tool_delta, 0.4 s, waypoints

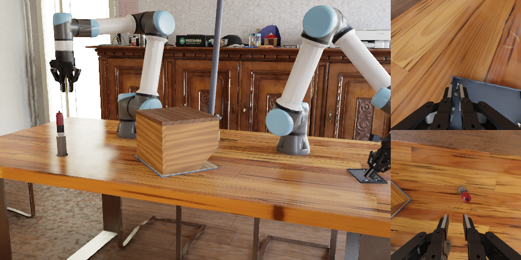R -541 189 1676, 0 100 0, -97 0 23, 27. L 630 455 1351, -61 79 -10, -16 0 99, 10. Camera 491, 0 22 98, 100 0 0

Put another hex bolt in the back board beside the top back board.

R500500500500500500500 L497508501
